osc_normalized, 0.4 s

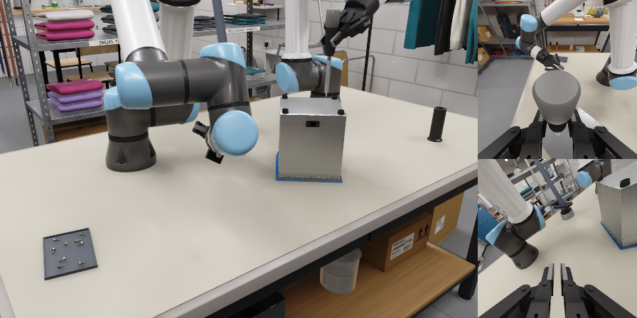R 440 -355 174, -83 41 -37, 55 71 -45, 10. L 454 -5 376, 1 -82 -57, -100 0 0, 29. Camera 1220 -865 521, -74 54 -39, 59 81 0

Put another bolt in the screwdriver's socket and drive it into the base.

[-0.039, -0.229, -0.058, -0.343, -0.051, -0.263, 0.77, 0.055, 0.256, -0.098, 0.000, 0.000, 0.000, 0.56]
